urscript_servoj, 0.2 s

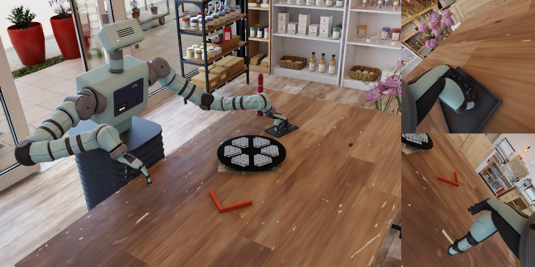R joints 19 81 -3 130 86 -81 62, 454 -320 149, 1 0 -100, 98 17 1, 81, tips 13 -11 103, 18 87 105, 3 89 105. L joints 42 35 10 64 31 -81 78, 639 497 0, 20 -16 -97, -53 -85 3, 4, tips 15 -27 90, 15 -51 91, 6 -37 62. Torso joints 183. Base. Camera 1415 -1157 1007, -54 69 -48, 81 58 -7
servoj([0.3306, 1.4194, -0.0494, 2.2699, 1.5025, -1.4139, 1.0798]) # right
rq_move(0) # right
set_thumb([0.013, -0.011, 0.103]) # right
set_index([0.018, 0.087, 0.105]) # right
set_middle([0.003, 0.089, 0.105]) # right
servoj([0.7357, 0.6085, 0.1777, 1.1233, 0.5496, -1.4096, 1.3543]) # left
rq_move(242) # left
set_thumb([0.015, -0.027, 0.090]) # left
set_index([0.015, -0.051, 0.091]) # left
set_middle([0.006, -0.037, 0.062]) # left
set_torso([0.183])
set_base([0.000, 0.000, 0.0000])

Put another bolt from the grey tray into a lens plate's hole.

servoj([0.3324, 1.4197, -0.0498, 2.2699, 1.5032, -1.4147, 1.0806]) # right
set_index([0.018, 0.089, 0.104]) # right
servoj([0.7363, 0.6075, 0.1768, 1.1179, 0.5494, -1.4070, 1.3536]) # left
rq_move(255) # left
set_thumb([0.016, -0.033, 0.088]) # left
set_index([0.016, -0.047, 0.089]) # left
set_middle([0.006, -0.037, 0.059]) # left
